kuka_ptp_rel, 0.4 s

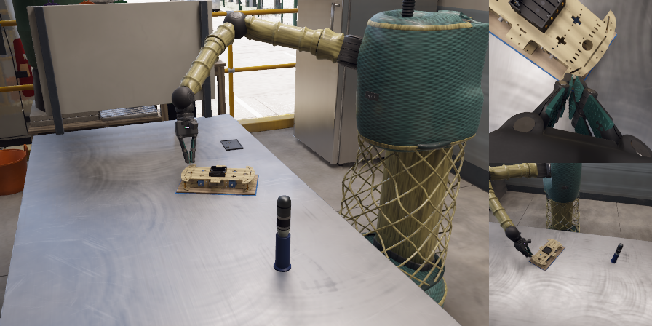R joints 111 53 45 94 -61 -47 -47, 794 -350 63, 11 31 -94, 94 -34 0, 7. Torso joints 616. Base. Camera 1558 1132 750, -52 -76 -39, -82 57 -1

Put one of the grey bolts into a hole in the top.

PTP_REL {A1 -0.20, A2 -0.02, A3 -0.09, A4 -0.07, A5 0.00, A6 0.23, A7 -0.12}
GRIP(6.8)
